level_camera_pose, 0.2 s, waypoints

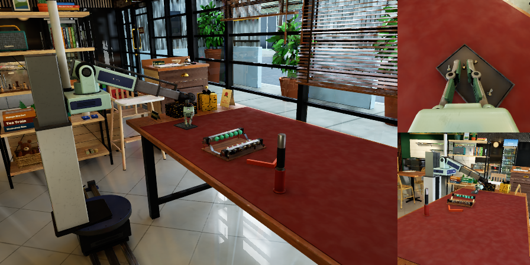R -96 572 1953, -5 58 -82, -100 0 6, 13. Base. Camera 593, -1 31 95, 100 4 0
R476643738495558418400500506013 B500500500

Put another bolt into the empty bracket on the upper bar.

R476643738495558418400500506000
